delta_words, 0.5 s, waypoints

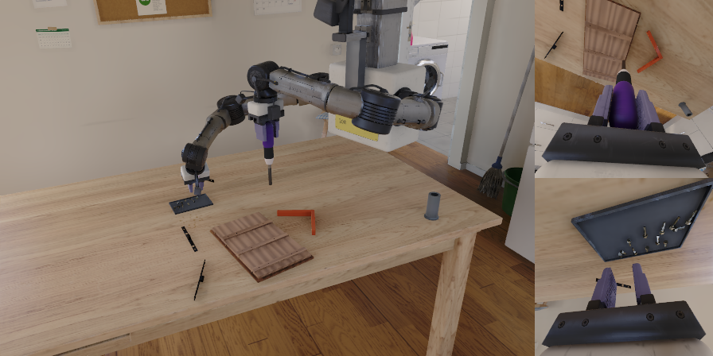R -305 698 1415, -16 90 41, -92 0 -38, 28. L -18 415 1170, 1 100 0, 79 -1 62, 35. Base. Camera 763, -2 43 90, 100 4 0

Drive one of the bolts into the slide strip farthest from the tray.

R left 18 down 20 near 2 tipaway 4 ccw 2 tipleft 2 L left 53 up 22 near 29 tipaway 0 close 33 B500500500
